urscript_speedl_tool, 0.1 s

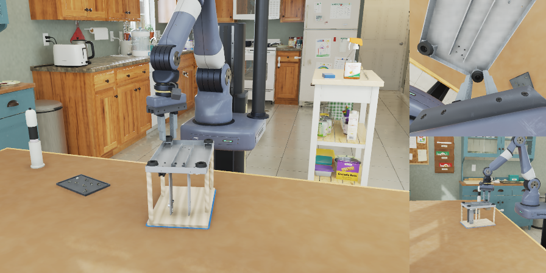R -110 306 1072, 0 100 1, -76 0 -65, 27. Base. Camera 484, 0 28 96, 100 0 0

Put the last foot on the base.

speedl(in_tool([0.001, 0.000, 0.011, 0.00, 0.00, 0.00]), a=5)
rq_move(255)
set_base([0.000, 0.000, 0.00])
